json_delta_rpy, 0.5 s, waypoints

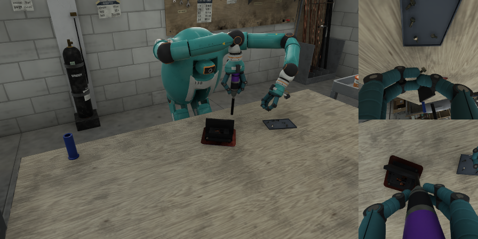R 521 -60 231, 0 4 -100, 21 98 4, 21, tips 0 -20 145, 12 16 145, -12 20 145. L 520 153 81, 1 -56 -83, 95 -27 19, 0, tips 0 6 128, 12 -6 129, -12 -4 130. Base. Camera 1411 -722 664, -81 35 -47, 41 91 -3

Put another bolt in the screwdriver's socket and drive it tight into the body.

{"right": {"position": {"x": -72.2, "y": 54.2, "z": 38.0}, "rotation": {"roll": 0.5, "pitch": 0.0, "yaw": 0.1}, "grip": 0.05, "thumb": {"thumb_x": 0.0, "thumb_y": 28.7, "thumb_z": -14.0}, "index": {"index_x": 0.0, "index_y": -20.0, "index_z": -8.4}, "middle": {"middle_x": 0.0, "middle_y": -24.9, "middle_z": -11.0}}, "left": {"position": {"x": -25.4, "y": -32.4, "z": 10.0}, "rotation": {"roll": -12.1, "pitch": -26.5, "yaw": -24.2}, "thumb": {"thumb_x": 0.0, "thumb_y": -1.6, "thumb_z": -1.1}, "index": {"index_x": 0.0, "index_y": 1.0, "index_z": -0.6}, "middle": {"middle_x": 0.0, "middle_y": 1.1, "middle_z": -1.2}}, "base": {"forward": 0.0, "left": 0.1, "turn_left": 0.0}}
